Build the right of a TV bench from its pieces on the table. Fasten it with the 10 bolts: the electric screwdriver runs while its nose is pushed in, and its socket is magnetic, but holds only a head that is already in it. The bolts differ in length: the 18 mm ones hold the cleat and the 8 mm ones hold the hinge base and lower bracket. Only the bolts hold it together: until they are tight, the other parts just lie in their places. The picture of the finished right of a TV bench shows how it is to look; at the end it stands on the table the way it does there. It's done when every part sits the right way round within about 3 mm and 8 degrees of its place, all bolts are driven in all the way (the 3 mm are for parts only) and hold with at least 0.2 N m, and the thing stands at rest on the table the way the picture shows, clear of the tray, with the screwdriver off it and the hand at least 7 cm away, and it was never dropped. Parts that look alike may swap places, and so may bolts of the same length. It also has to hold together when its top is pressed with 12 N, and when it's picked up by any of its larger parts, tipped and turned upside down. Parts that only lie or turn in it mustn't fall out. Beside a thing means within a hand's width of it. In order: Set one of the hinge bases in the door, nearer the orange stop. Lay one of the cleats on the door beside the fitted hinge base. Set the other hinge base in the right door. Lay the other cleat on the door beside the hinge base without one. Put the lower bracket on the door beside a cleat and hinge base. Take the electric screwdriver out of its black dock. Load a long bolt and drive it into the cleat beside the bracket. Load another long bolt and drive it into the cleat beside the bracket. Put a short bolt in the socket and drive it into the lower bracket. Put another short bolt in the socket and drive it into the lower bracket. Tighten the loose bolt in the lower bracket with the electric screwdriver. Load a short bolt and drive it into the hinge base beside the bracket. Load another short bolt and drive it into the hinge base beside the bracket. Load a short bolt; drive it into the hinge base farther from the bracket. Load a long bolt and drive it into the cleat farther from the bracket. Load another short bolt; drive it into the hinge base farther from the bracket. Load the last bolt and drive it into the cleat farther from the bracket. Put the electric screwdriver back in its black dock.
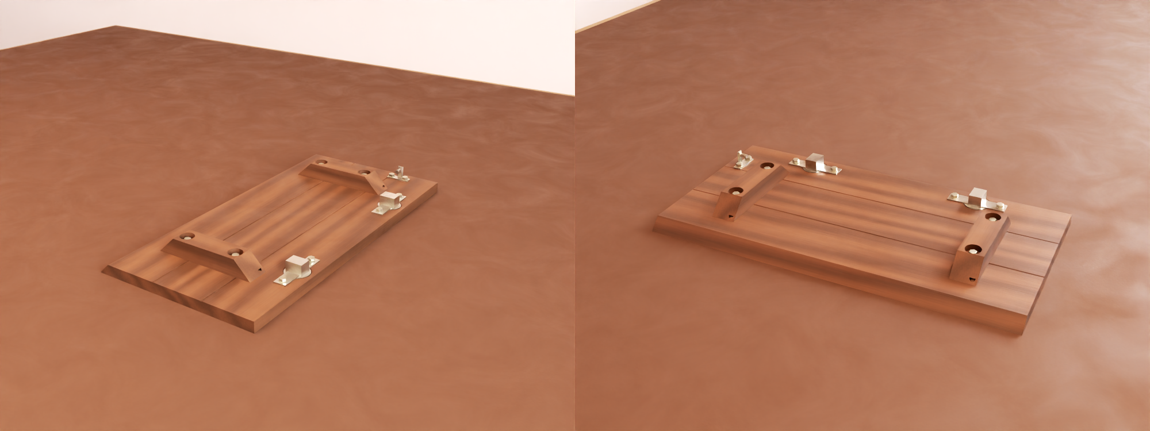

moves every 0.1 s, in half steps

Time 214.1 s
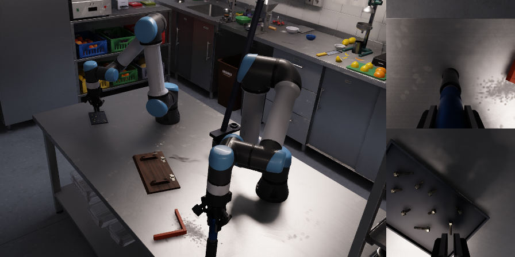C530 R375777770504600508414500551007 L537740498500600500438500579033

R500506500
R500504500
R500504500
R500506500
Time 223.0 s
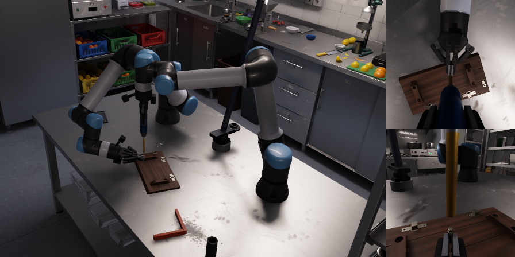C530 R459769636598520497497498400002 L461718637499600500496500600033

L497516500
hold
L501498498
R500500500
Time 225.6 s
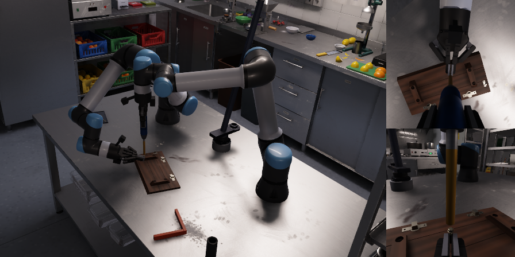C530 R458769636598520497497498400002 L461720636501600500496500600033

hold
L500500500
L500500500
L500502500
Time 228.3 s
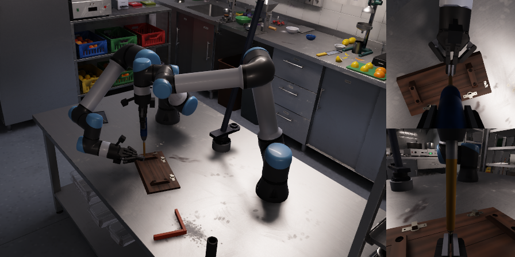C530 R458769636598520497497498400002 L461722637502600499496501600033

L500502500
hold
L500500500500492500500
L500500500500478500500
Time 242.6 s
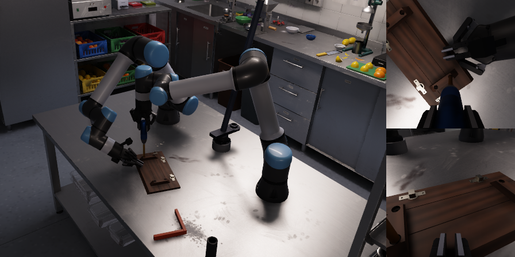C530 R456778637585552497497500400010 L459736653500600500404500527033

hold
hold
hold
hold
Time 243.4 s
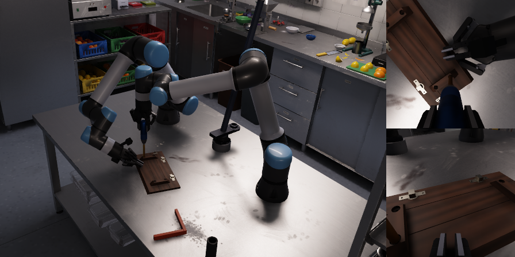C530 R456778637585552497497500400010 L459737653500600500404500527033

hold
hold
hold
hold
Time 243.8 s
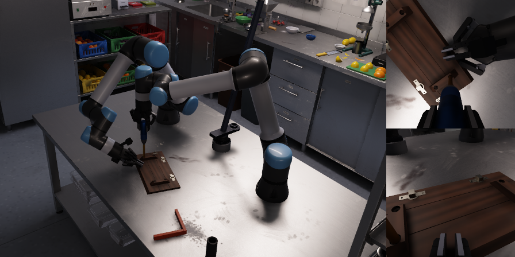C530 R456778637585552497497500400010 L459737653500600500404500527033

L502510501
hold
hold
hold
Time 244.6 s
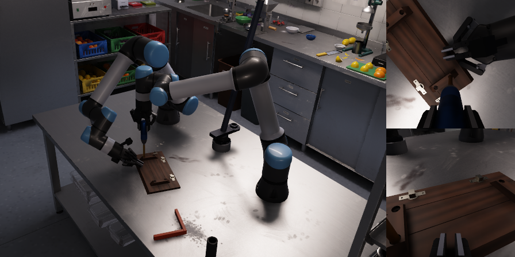C530 R456778637585552497497500400010 L459737653500600499404500527033

hold
hold
hold
hold
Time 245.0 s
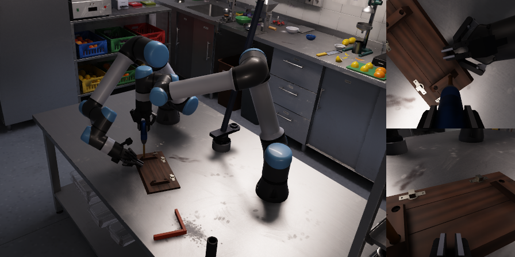C530 R456778637585552497497500400010 L459737653500600499404500527033

hold
hold
L500510500
hold
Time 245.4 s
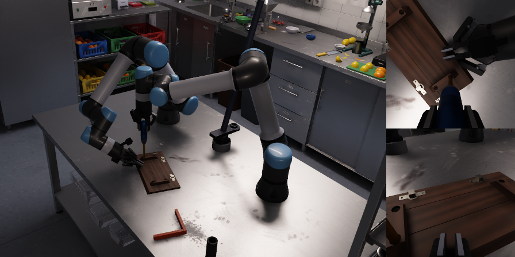C530 R456778637585552497497500400010 L459737653500600499404500527033

hold
hold
hold
hold
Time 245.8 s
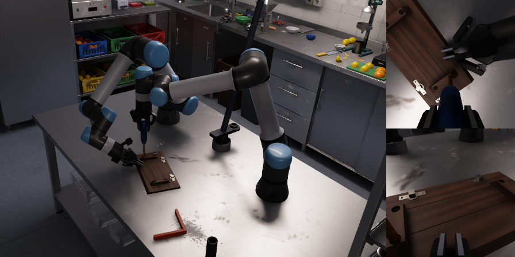C530 R456778637585552497497500400010 L459737653500600500404500527033

hold
hold
L500510500
hold
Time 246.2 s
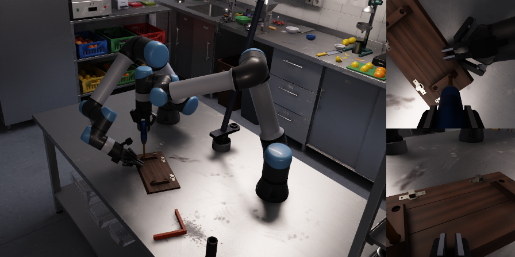C530 R456778637585552497497500400010 L459737653500600500404500526033

hold
hold
hold
hold
hold
L500508500
hold
hold
L500510500
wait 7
L500508500
L500502500
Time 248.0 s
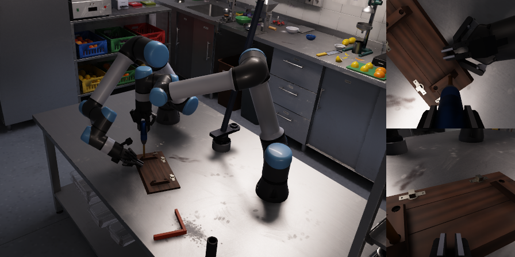C530 R456778637585552497497500400010 L459737653500600500404500527033

L500496500
L500492500
L500488500
L500480500
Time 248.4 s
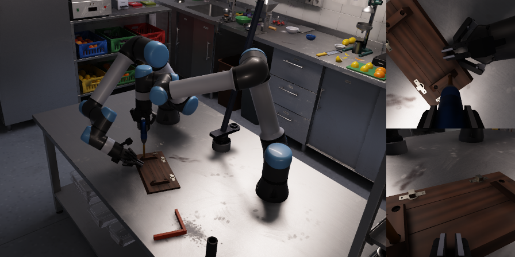C530 R456778637585552497497500400010 L459735653500600500404500527033

L498474499
L498476496
L498478496
hold
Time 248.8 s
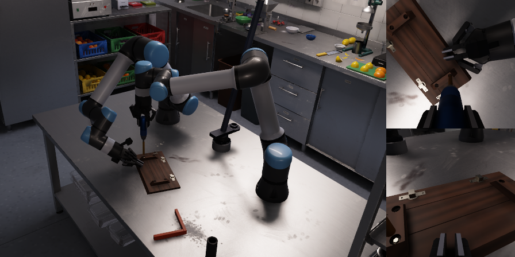C530 R456778637585552497497500400010 L459731652499600500404500527033

L500496500
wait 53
R500502500 L499496502
R500490500 L498486506
R495476509495498503500 L495474515
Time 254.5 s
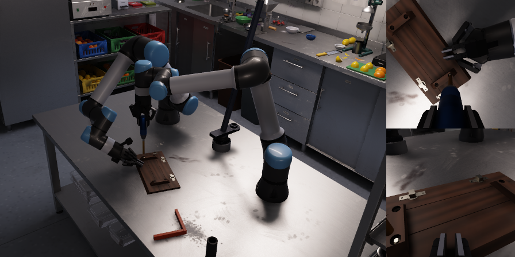C530 R456777637585552497497500400010 L459730653500600500404500527033

R481472534482490508500 L490458523
R468478559470480514500 L488452526498500499500
R456490579462474517500 L490460521
R449496591459470520503 L495474515
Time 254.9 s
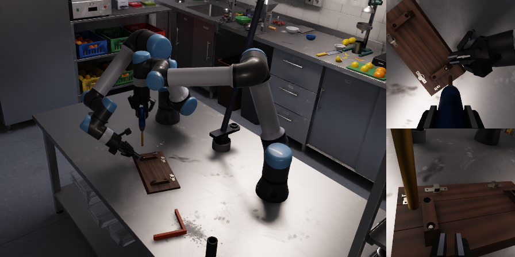C530 R450773648580559496510479403010 L457721658500600499404500527033

R446498594458466522500
R446498594456464523500 L499496502
R447498596458462522496
R445500598461460524500
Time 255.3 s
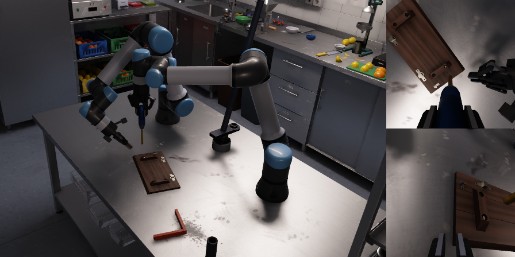C530 R439773666573569494535456417013 L456720658500600499404500527033

R447500596464458524500 L500498500499500502500
R446500594465458523500
R445500595465456523500
R448500595468456522500
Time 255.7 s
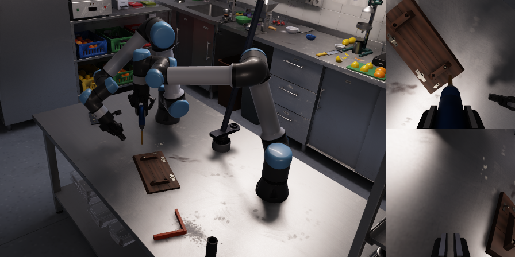C530 R427773687562578493564444448007 L456720658499600499404500527033

R446500594471454525500
R445498595471452525500
R447498596474452525500
R445498598474452525500
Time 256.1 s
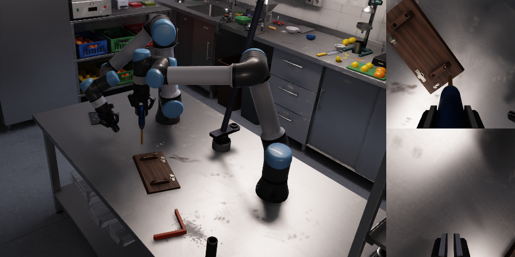C530 R414772710549587492587451492007 L456719658499600499404500527033

R447498596476452525500
R446498594479450524500
R447496596481448526500
R445496598482448524500
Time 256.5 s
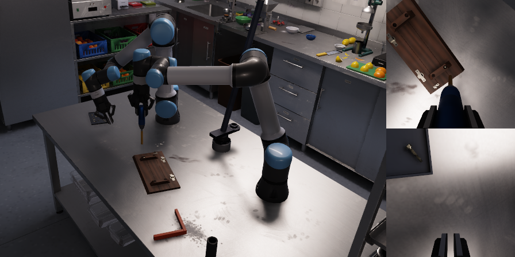C530 R402772731536593491589469533007 L456720658499600499404500527033

R447498596484448525500
R448500595485448524500
R447498596486446525500
R448502592489448525500
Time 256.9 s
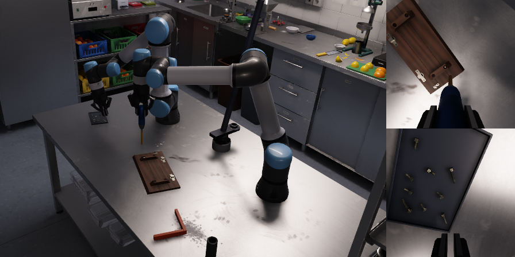C530 R390771752522597490573490568007 L456719658499600499404500527033

R457512571493458520500
R471522546497474513500
R486524522499488507500
R495522506
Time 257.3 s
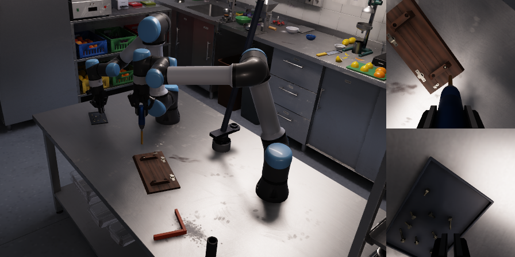C530 R384775763515598489557501582007 L456719658499600499404500527033

R498512499
hold
hold
hold
hold
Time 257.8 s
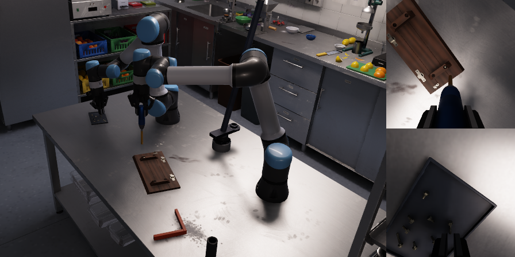C530 R384777763514598490557500583007 L456719658499600499404500527033

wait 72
R500502500
R500504500
R500504500
R500506500
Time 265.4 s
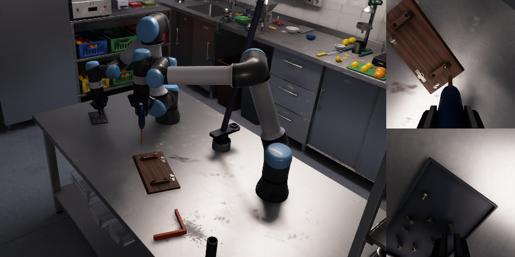C530 R384777763514598490557500583007 L456719658499600499404500527033

R500506500
R500506500
R500504500
R500506500
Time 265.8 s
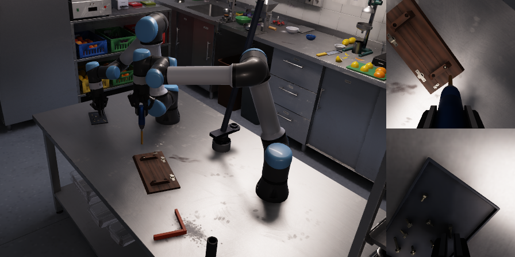C530 R384778763514598490557500583007 L456719658499600499404500527033

R500506500
hold
R500502500
R500502500
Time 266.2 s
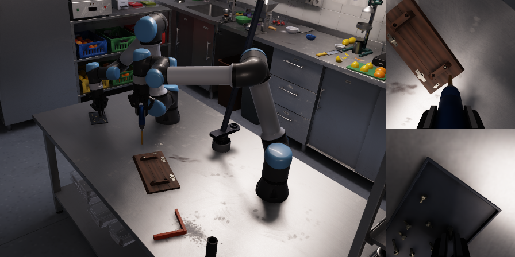C530 R384779763514598490557500583007 L456719658499600499404500527033

R500504500
hold
R500504500
hold
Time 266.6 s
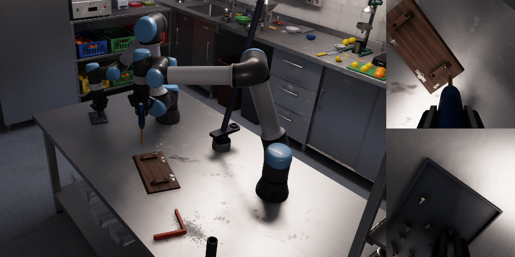C530 R384780763514598490557500583007 L456719658499600499404500527033

R500500500
hold
hold
hold
hold
hold
hold
hold
R500500500500500500493
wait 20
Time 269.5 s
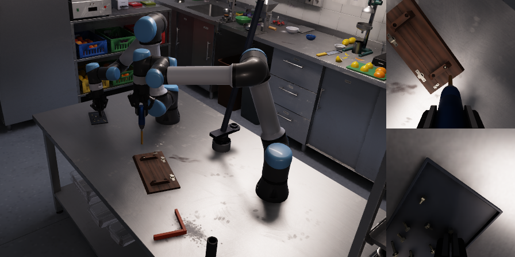C530 R384780763514598490557500582002 L456719658499600499404500527033

R500496500
R500484500
R504472493500506497500
R519470472501522490500
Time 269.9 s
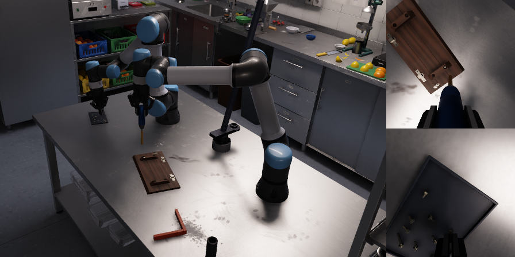C530 R384776762515598489560500580002 L456719658499600499404500527033

R534476448503540479500
R545486428505556470500
R553492416507566464500
R558496410511568462500
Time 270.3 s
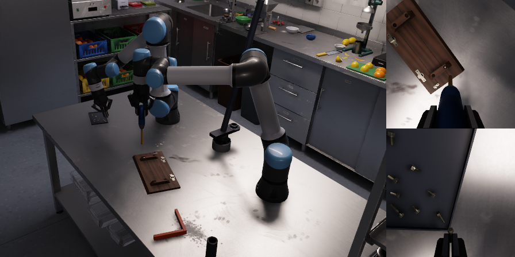C530 R395773746531594485586480548002 L456719659499600498404500527033

R557498412514566459500
R557498409518566457500
R555496411519564459500
R554494412522562459500
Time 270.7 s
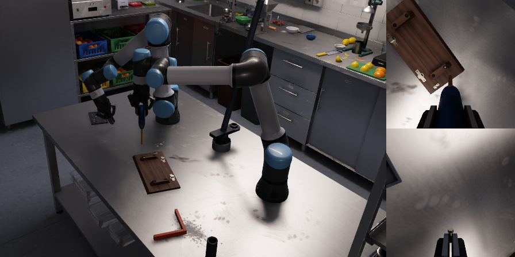C530 R406773729547586480588453505002 L456719658499600498404500527033

R554496412525560456500
R554496412529558454500
R554494412532556454500
R555496411534554451500
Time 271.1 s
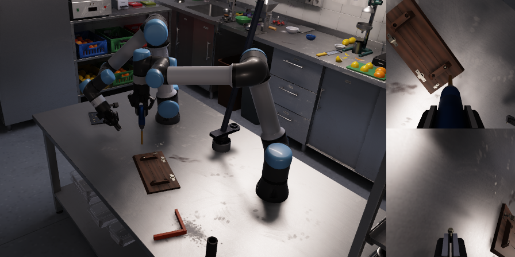C530 R420771707565571473555432452002 L456719658499600498404500527033

R557496409537552450500
R555496411539548452500
R556496413542544451500
R556496413544542448500
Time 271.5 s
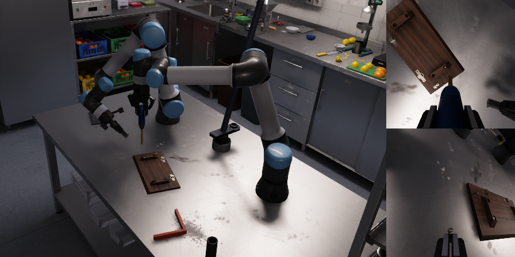C530 R432770688578555469510441419002 L456719658499600498404500527033

R556496413547540448500
R555496411548536447500
R553496414549532449500
R553498419546526452500
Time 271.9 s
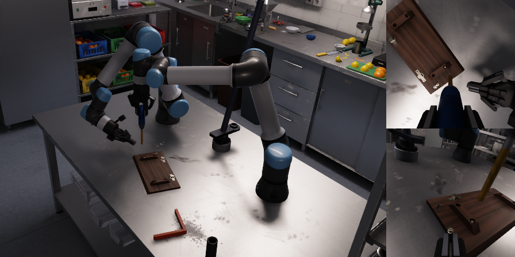C530 R444769669587537466473479406002 L456719658499600498404500527033

R553498429538520459500
R546496452522512474500
R534496476508506491500
R516498490
